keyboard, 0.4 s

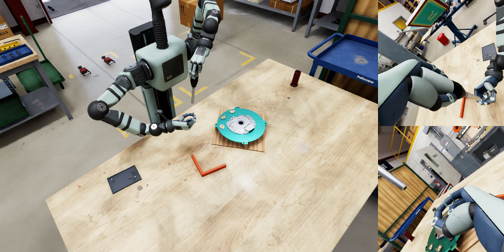R -31 786 831, 71 -16 69, 69 0 -72, 0, tips 16 35 90, 16 45 91, 6 38 53, -8 36 47. L -14 569 849, -14 98 -13, 37 17 91, 27, tips 14 -19 104, 21 -59 105, 5 -58 106, -9 -36 47. Base. Camera 983, -5 72 69, 100 7 0

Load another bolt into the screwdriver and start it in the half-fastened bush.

L> x15 thumb -1 1 0
